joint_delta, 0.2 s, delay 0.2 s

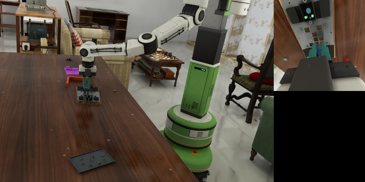R joints 8 63 83 52 -65 -79 -107, 781 -376 54, -1 0 -100, 73 -69 -1, 16. Torso joints 485. Base. Camera 1862 640 629, -79 -49 -36, -56 82 13

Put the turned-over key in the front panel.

R507502490467500508526484 B500500500
